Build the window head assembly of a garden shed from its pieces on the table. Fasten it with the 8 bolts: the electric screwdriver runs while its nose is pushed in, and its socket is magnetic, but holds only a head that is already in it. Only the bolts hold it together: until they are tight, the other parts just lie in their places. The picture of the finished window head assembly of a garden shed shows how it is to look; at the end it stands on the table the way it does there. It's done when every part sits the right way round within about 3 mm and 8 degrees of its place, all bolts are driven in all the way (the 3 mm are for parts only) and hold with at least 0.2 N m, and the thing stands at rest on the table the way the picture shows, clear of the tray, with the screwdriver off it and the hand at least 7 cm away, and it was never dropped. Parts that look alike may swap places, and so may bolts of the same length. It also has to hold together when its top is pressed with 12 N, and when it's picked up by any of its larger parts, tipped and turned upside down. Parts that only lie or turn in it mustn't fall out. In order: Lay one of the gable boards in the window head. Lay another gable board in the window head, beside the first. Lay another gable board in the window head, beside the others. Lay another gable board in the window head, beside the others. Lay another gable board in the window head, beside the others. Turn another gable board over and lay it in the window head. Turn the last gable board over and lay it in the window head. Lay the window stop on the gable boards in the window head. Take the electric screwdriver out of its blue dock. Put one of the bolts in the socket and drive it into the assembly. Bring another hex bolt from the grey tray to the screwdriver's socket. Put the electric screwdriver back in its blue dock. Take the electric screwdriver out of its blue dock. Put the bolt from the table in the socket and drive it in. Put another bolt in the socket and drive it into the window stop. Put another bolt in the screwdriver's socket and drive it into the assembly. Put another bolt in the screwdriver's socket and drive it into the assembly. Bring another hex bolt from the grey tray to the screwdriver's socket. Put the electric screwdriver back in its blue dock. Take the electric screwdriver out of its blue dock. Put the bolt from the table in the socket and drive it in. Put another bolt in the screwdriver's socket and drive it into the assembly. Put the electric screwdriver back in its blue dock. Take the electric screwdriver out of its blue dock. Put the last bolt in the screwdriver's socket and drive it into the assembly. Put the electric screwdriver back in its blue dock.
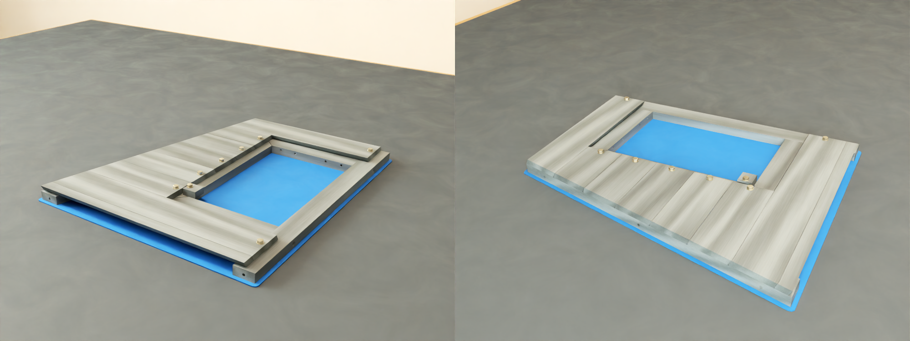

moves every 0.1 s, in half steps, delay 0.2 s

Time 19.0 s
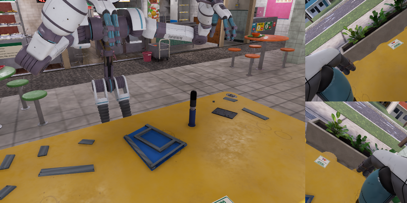C524 R461526457500600500543500410119t521487652i530630654m506630655e367550488 L594538550500600500457500590119t521514652i530370654m506370654e591551665

hold
hold
hold
hold
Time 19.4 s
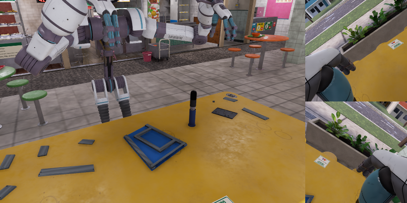C524 R461526457500600500543500410119t521487652i530630654m506630655e367550488 L594538550500600500457500590119t521514652i530370654m506370654e591551665

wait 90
Ri499500500m500495500
Ri496500500m500471496
Ri494500499m501438475
Ri493500499m502437452
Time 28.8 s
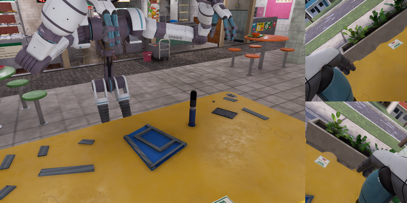C524 R461526457500600500543500410118t521486652i529629654m506621654e367550488 L594538550500600500457500590119t521514652i530370654m506370654e591551665

Rm502459448
Rm502484468
Rm501495488
Rm501497493
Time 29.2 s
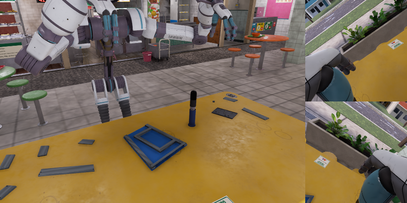C524 R461526457500600500543500410087t521486652i522630653m508557600e367550488 L594538550500600500457500590119t521514652i530370654m506370654e591551665

hold
hold
Rt500501500i500495501
R498504499t500504501i500489502
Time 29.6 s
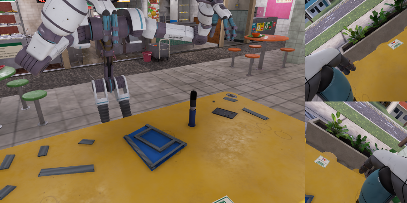C524 R461526457500600500543500410085t521486652i522630653m509554593e367550488 L594538550500600500457500590119t521514652i530370654m506370654e591551665

R496508500500498500500t500507502i500486502e482494500
R489520499497494501500t500509501i500487501e456490504
R481532498493490501500t500511500i500489500e434492509
R472552498490482502500t500511500i500489500e415502515
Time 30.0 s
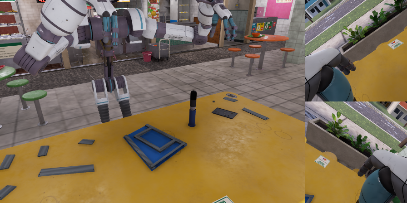C524 R461529457500600499545500411071t522493654i522615655m509554593e362549488 L594538550500600500457500590119t521514652i530370654m506370654e591552665

R466574497488474506500t500510500i500489500
R466584497486472507500t500510500i500489500e417540530
R470584499486470507500t500511500i500489500
R470578499488470507500t500510500i500489500
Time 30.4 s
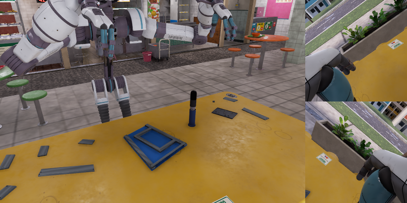C524 R454543456496599489559494420051t522506654i522601655m509554593e345553493 L594538550500600500457500590119t521514652i530370654m506370654e591552665

R470580499489470508500t500510500i501489500
R470576497489470508500t500510500i500495500e444542533
R470578497490470511500t500510500i501495500
R470580497492468512500t500510500i500497500
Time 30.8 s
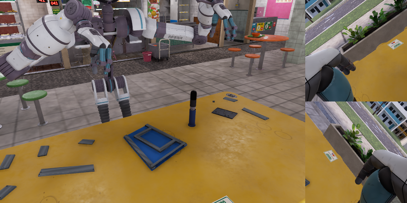C524 R446562455493597478578492438031t522520653i522589655m509554593e331562500 L594538550500600500457500590119t521514652i530370654m506370654e591551665

R469576496492468512500t500500499
R467578495492470512500t500509498i501488498m500500497
R465576495494470513500t501519495i503478494m500499496
R466572493496468514500t502525494i504476492m500499496
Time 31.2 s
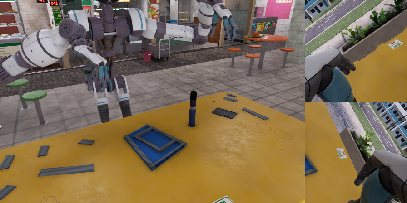C524 R440577454490595470590496456023t522526653i523584654m509554593e319566507 L594538550500600500457500590119t521514652i530370654m506370654e591552665

R467570491498468514500t500497502i499510502m500500499
R468568489498468514500t499489504m500501503
R466564488499468515500i497519505m500500503
R466562488502468514500m499501503
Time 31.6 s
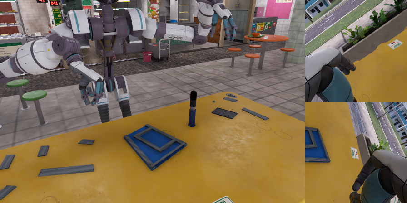C524 R433592452488593465598505479011t522535652i524579654m509554590e311567512 L594538550500600500457500590119t521514652i530370654m506370654e591552665

R468560489502468514500t500498500
R468556489503468512500
R469554490505468513500
R469550490507466514500
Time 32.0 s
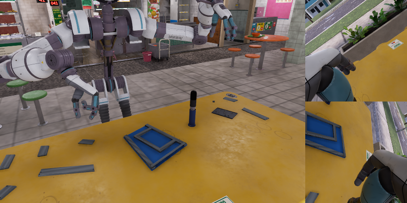C524 R425607449487592463598517507019t522530653i523585655m508554593e308567515 L594538550500600500457500590119t521514652i530370654m506370654e591552665

R468548492507466512500
R468546492507468512500e504498495
R471546491507468512500
R474542490510466511500
